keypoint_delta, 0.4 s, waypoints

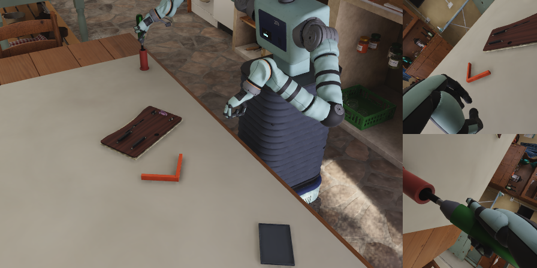R -327 801 1945, -76 46 46, -44 16 -88, 0, tips 57 79 66, 17 27 68, 4 21 56. L 121 841 1235, 0 100 1, 88 0 47, 5, tips 15 -27 90, 15 -52 91, 5 -36 62. Base. Camera 1003, 0 59 80, 100 0 0

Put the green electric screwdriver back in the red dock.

R500528502501501498501501498t497500502i500498494m500504494 L501500499495500500502500504t500499500i500500500m501500500 B500500500
